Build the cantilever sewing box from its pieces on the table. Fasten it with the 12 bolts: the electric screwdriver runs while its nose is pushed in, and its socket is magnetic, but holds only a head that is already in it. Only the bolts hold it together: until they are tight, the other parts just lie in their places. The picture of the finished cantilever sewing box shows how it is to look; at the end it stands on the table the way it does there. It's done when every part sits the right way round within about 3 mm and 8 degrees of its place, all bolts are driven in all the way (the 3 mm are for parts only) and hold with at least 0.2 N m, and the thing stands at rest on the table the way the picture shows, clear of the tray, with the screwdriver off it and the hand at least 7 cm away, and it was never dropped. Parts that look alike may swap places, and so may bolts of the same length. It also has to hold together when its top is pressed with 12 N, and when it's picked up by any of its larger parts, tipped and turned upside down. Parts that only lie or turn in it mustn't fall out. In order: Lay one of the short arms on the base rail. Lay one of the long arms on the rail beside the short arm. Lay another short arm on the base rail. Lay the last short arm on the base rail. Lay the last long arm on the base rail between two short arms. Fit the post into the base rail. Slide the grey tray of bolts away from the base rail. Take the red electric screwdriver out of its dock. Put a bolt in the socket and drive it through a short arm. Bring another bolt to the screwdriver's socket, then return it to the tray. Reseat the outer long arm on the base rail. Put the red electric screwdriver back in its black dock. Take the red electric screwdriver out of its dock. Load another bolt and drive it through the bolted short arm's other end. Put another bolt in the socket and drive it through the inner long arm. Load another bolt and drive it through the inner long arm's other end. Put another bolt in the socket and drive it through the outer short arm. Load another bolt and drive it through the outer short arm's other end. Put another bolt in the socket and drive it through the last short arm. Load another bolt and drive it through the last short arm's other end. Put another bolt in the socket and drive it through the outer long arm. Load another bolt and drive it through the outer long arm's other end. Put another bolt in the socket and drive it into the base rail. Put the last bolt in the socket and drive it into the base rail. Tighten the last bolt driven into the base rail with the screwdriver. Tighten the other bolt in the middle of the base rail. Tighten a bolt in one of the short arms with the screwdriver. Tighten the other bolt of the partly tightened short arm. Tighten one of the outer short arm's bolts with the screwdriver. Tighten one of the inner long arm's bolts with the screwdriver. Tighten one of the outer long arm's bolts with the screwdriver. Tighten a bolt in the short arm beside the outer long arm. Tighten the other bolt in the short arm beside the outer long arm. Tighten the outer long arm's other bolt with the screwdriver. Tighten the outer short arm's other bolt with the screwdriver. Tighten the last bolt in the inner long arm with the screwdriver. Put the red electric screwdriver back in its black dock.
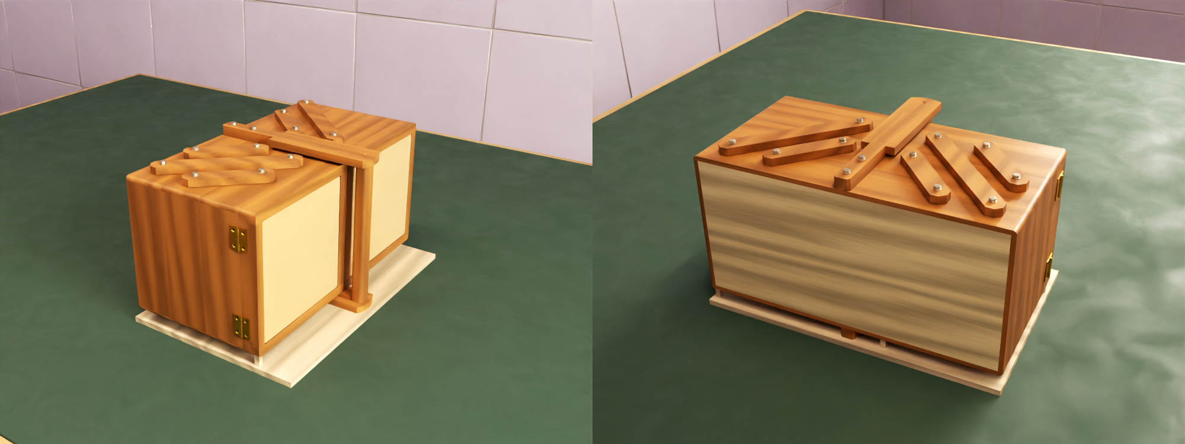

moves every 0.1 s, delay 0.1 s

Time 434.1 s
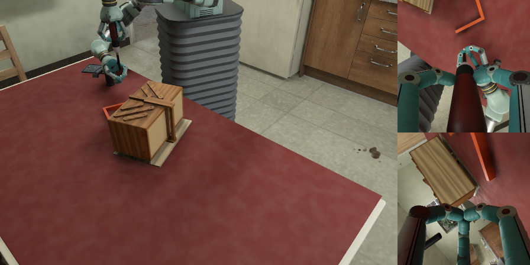C538 R407682588555531423561548563000t500492631i507504632m493504631e397645698 L408636590500600498416499446027t500524632i517489631m483489631e457572541

L501511495500467500500
L501511496500469500500
L501509498500478500500
L501507500
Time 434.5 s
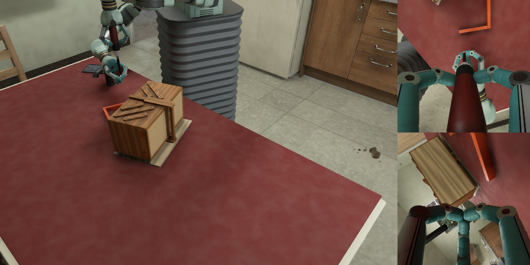C538 R407682588555531423561548563000t500492631i507504632m493504631e397645698 L408639588501600498435499424027t500524632i517489631m483489631e457575540

L501504501
L501502501
L502501501
R501498501 L501500501499490500500
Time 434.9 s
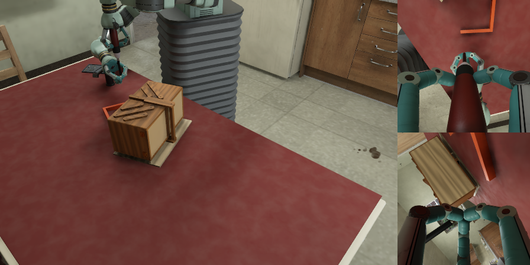C538 R407682588555531423561548563000t500492631i507504632m493504631e397645698 L408641588501600498440499420027t500524632i517489631m483489631e457577540

L501499501499470500500
L500498502499450500500e496507501
L500498502500436500500
L500499502500448500500
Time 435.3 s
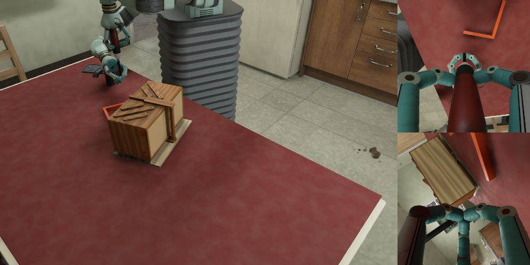C538 R407682588555531423561548563000t500492631i507504632m493504631e397644698 L408642588501600498474499403027t500524632i517489631m483489631e457579540

Rm501496499 L501499502500486500500
L502499502500526500500
L502499502500555500500i477511479
L502498501500568500500
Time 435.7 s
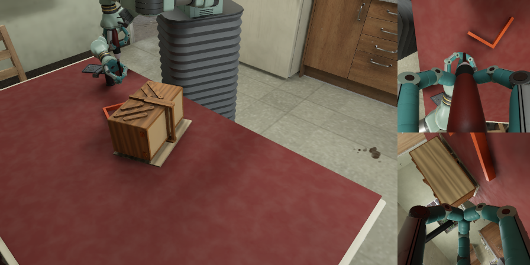C538 R407682588555531423561548563000t500492631i507504632m493504631e397644698 L408642588502600498482499402027t500524632i517489631m483489631e457580539

L501498501500573500500
L501498500500574501500
L501498501500574501500
L501498501500555501500i477511480
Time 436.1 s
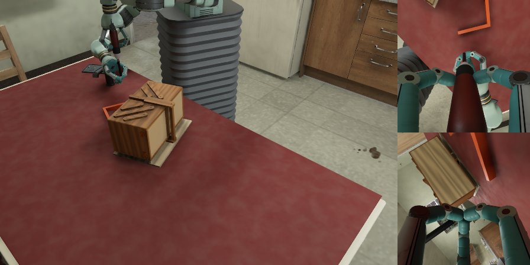C538 R407682588555531423561548563000t500492631i507504632m493504631e397644698 L408642588500600498420499439027t500524632i517489631m483489631e457576540

L501498501500515500500
L500498502500474500500
L500498502500445500500
L500499503500432500500
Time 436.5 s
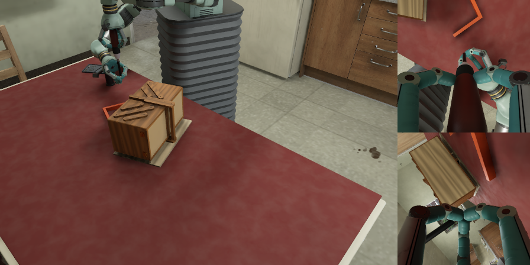C538 R407682588555531423561548563000t500492631i507504632m493504631e397644698 L408642588500600498411499455027t500524632i517489631m483489631e458575540

Rt500504498 L500499503500428500500e495511502
L499498503500426500500
L499498502500426500500
Ri496498498 L499497502500444500500i477511479m520507485
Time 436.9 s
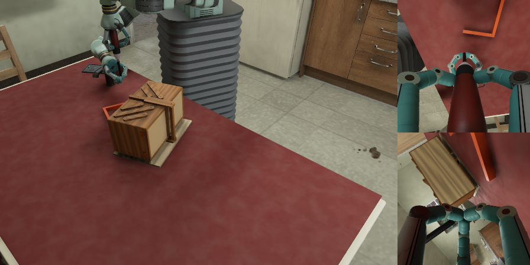C538 R407682588555531423561548563000t500492632i507504632m493504632e397645698 L408642588501600498464499407027t500524632i517489631m483489631e457578540

L501498502500484500500
L502498502500525500500t500490494
Ri496498497 L502498502500555500500
Rm502496498 L502497502500559500500
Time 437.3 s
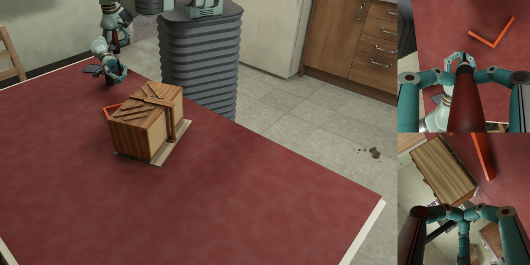C538 R407682588555531423561548563000t500492632i507504632m493504632e397645698 L408642588501600499482499402027t500524632i517489631m483489631e456580540

L502496502500543500500
L502495502500524500500
Rt500505497 L501494501
R501499501501500500500i495497496m503495497 L501492501
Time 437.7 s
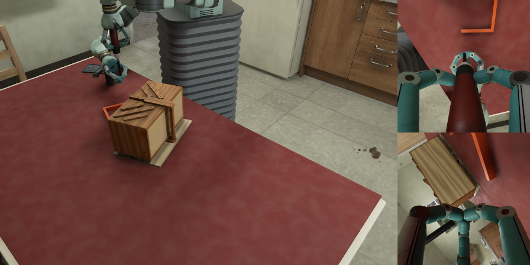C538 R407682588555531423561548563000t500492632i507504632m493504632e397645698 L408642589501600498441499419027t500524632i517489631m483489631e457577540

Rm504494496 L500490500
Rm503495497 L501488501500505500500
Rt500504498i496498497m504498497 L501487502500515500500
Rt500503498m504497497 L502486504499525500500
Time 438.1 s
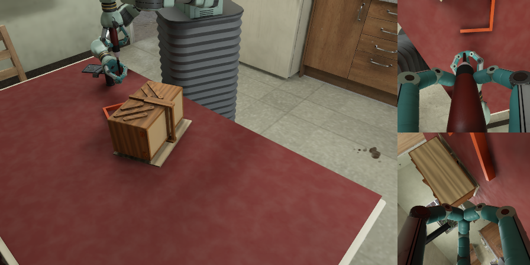C538 R407682588555532423561547563000t500492632i507504632m493504632e397645698 L408640588500600499439499421027t500524632i517489631m483489631e457576540

Rt500504498i495497496m505497496 L502484505499533500500
Ri494497496m506496496 L501499501500496500500
Rt500505497i494496495m506496495
hold
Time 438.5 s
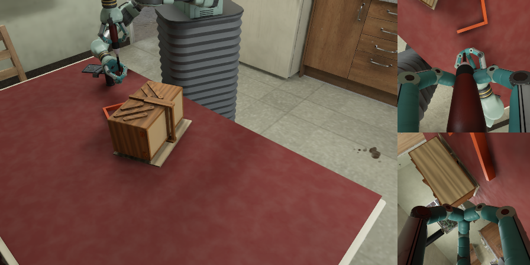C538 R407682588556532423561547564000t500493631i506504632m494503631e397645698 L408637589500600498425499434027t500524632i517489631m483489631e457572541

Ri493496495m506497496
hold
hold
hold
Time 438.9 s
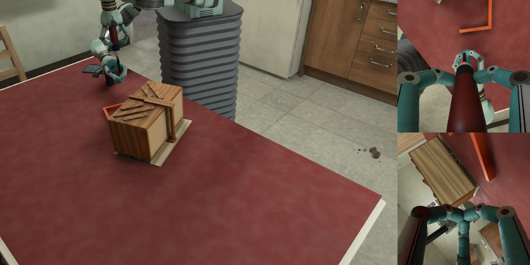C538 R407682588556532423561547564000t500494631i506504632m494503631e397645698 L408639588501600499434499424027t500524632i517489631m483489631e457575540

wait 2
L501496502500505500500
L501490505499520500500
L501485507499531500500
L501486507499529501500
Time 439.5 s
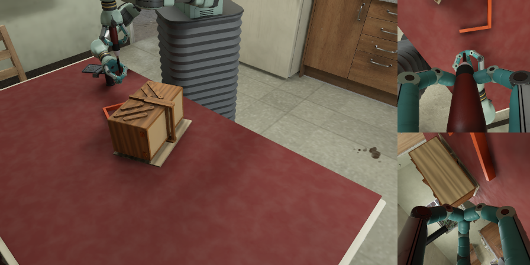C538 R407682588556532423561547564000t500494631i506504632m494503631e397645698 L408639589501600499431499427027t500524632i517489631m483489631e457574540

hold
L501494503
L501496502500503500500
L501497501
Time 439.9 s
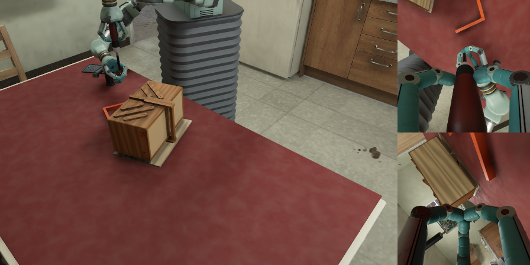C538 R407682588556532423561547563000t500494631i506504632m494503631e397645698 L408636590499600498416498446027t500524632i517489631m483489631e457571541

hold
hold
hold
Li477512480m520508486
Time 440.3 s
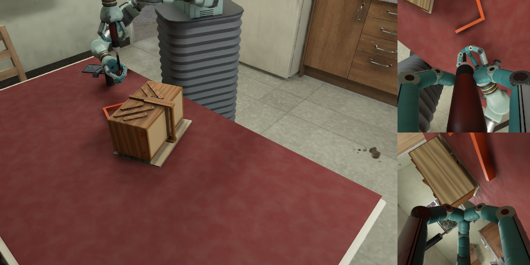C538 R407682588556532423561547564000t500494631i506504632m494503631e397645698 L408636590500600498415499447027t500524632i517489631m483489631e457571541

hold
hold
hold
hold
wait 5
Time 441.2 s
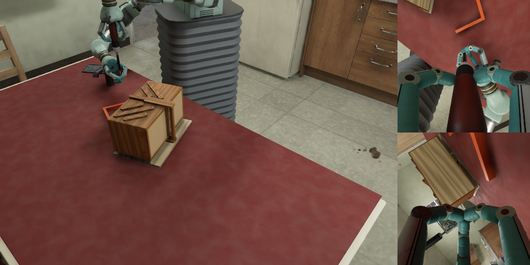C538 R407682588556532423561547564000t500494631i506504632m494503631e397645698 L408636590500600498415499447027t500524632i517489631m483489631e457571541

hold
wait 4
Lm519508486
Lt500489494
hold
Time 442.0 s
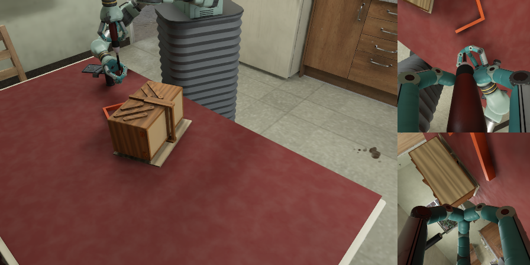C538 R407682588556532423561547564000t500494631i506504632m494503631e397645698 L408636590500600498415499447027t500524632i517489631m483489631e457571541

R500499502 L501497501
R497499506500499501500t500502499i496498497m504498498 L502493498
R493500511499498503500t500498500i501500499m499501500 L503488492499500500500
R490499517499495509500t500495501i504502500m496503501 L507484476498500501500
R489498521498492514500t500495501i503502500m495503501 L510481461497500501500
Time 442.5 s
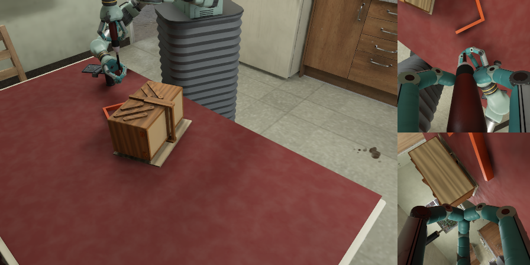C538 R406682589556532424560548564000t500492632i508504632m494504631e397644698 L408634589500600498415499447027t500524632i517489631m483489631e458571541

R489496523497490519500 L514481447497501501500
R490495524497488522500i501501501 L517482440497501501500
R490494525496487523500 L520482438497501501500i478512480
R490494525497486523500 L523482438497500501500
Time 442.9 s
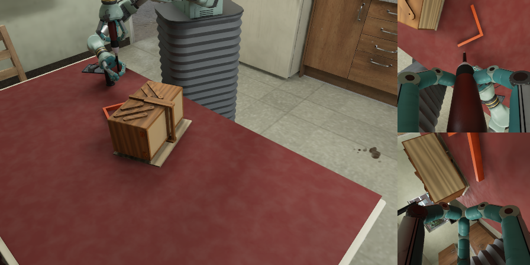C538 R403682596556541428543560568008t500488633i510506632m489506632e393640702 L411629573498600495415496448027t500524632i517489631m483489631e468568536

R489494526497486523500 L525483439
R488494526497485523500i501500500 L526484440498500500500
R487493527497485523500 L527483440
R487493527497484522500 L528482441
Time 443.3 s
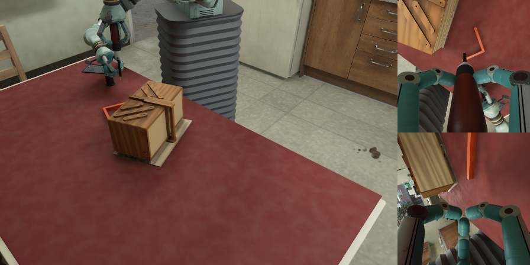C538 R399681603555552435517569570008t500488633i510506633m489506633e389634706 L418625555498600493415494448027t500524632i517489631m483489631e482567530

R486492527497484522500 L530482442499500499500
R486492527498484522500 L532482443500500499500
R486493528498484522500 L534485443
R486493528498483521500 L536487444501500499500
